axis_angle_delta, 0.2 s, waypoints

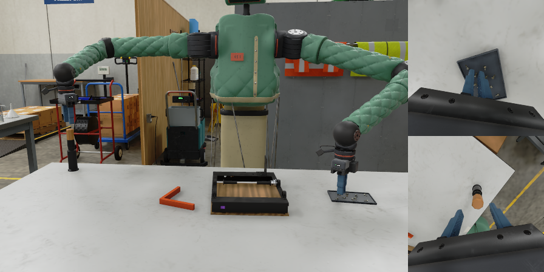R 486 -787 234, 0 0 -100, -71 -71 0, 60. L 708 337 33, 0 0 -100, -81 59 0, 10. Camera 1870 -38 475, -97 -10 -21, -10 99 0

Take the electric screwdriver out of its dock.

right position: 0.0 0.1 -0.2; rotation: -0.53 0.77 -0.35 0.1
left position: -0.2 0.1 -0.3; rotation: -0.03 1.00 0.04 0.2; gripper: 1.0
